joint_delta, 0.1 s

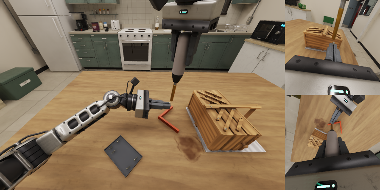R joints 129 25 -98 88 -62 103 -72, 422 -103 384, 9 -9 -99, 71 70 0, 35. L joints 41 26 -51 102 -72 42 -56, 417 -87 202, 0 -99 -12, -100 0 0, 2. Torso joints 361. Base. Camera 126 2 485, 78 2 -62, 2 -100 0

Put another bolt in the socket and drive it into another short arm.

R501499501498501502499490 L504497499498498499504499 B500500500
